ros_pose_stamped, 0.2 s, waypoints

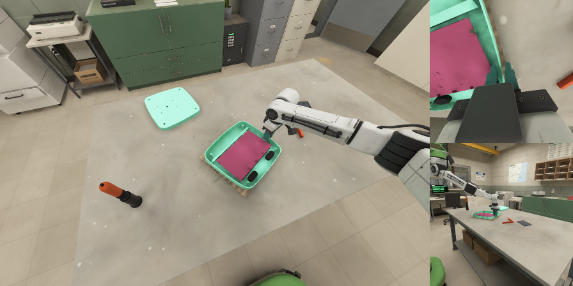R 833 -230 803, 0 0 -100, 36 -93 0, 18. Base. Head -20 56. Camera 509 171 1398, 52 -19 -83, -34 -94 0
pose: {position: {x: 0.8329, y: -0.2302, z: 0.8032}, orientation: {x: -0.983, y: -0.182, z: 0.000, w: 0.002}}
gripper: {position: 0.0182}
base: {forward: 0.0000, left: 0.0000, turn_left: 0.000}
head: {pan: -0.347, tilt: 0.979}

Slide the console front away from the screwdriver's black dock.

pose: {position: {x: 0.8332, y: -0.2303, z: 0.8021}, orientation: {x: -0.983, y: -0.182, z: 0.000, w: 0.002}}
gripper: {position: 0.0002}
